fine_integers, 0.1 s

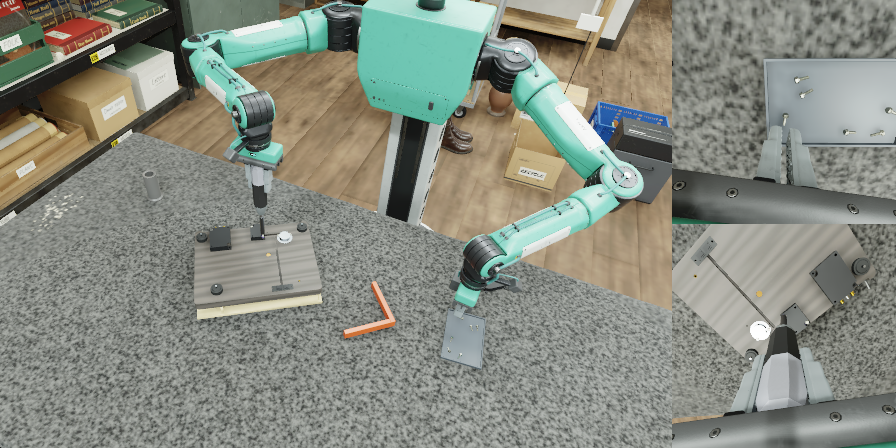R 592 -224 1005, 0 0 -100, 9 -100 0, 32. L 571 324 794, -1 -3 -100, 100 -6 0, 6. Base. Camera 1359 272 1751, -67 -25 -69, -40 91 6
59223,-22443,100536,-31366,-1342,35,3234,57051,32373,79375,22787,21405,-363,634,0,0,0

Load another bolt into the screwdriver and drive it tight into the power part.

59221,-22433,100684,-31364,-1341,24,2212,57018,32469,78773,22824,21352,-270,817,0,14,0
